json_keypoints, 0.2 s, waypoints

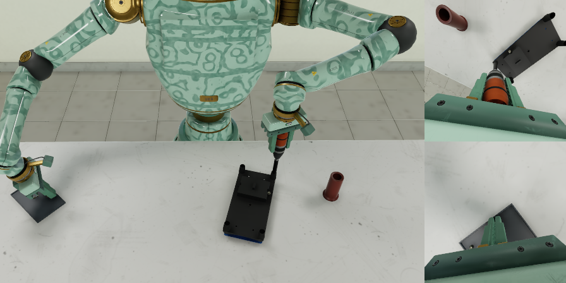R 421 -479 778, -13 31 -94, 92 39 0, 3. L 377 198 935, 0 0 -100, 33 -94 0, 37. Base. Camera 1160 -12 1772, -69 2 -72, 1 100 1
{"right": {"points": [436.6, -517.2, 890.5, 410.2, -483.8, 777.7, 430.9, -475.1, 777.7]}, "left": {"points": [376.9, 197.7, 1055.2, 386.2, 171.0, 935.2, 367.3, 224.6, 935.3]}, "base": [0.0, 0.0, 0.000]}

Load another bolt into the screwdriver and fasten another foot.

{"right": {"points": [436.5, -516.9, 889.4, 411.2, -483.1, 776.6, 429.8, -475.2, 776.6]}, "left": {"points": [377.3, 197.6, 1056.3, 380.4, 188.1, 936.3, 373.7, 207.0, 936.3]}, "base": [0.0, 0.1, 0.000]}
